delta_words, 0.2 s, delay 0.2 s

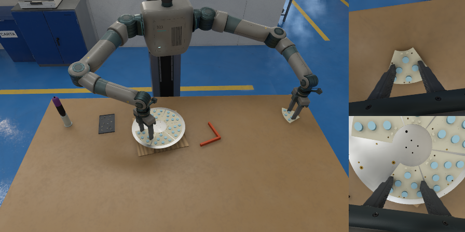R -159 1043 818, 0 100 0, 70 0 -72, 70. L 736 1090 1011, 0 100 0, 5 0 -100, 57. Base. Camera 1109, 0 74 67, 100 0 0

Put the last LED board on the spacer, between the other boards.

R left 7 up 22 near 7 ccw 11 close 1 L left 61 up 40 near 6 cw 1 close 5 B500500500
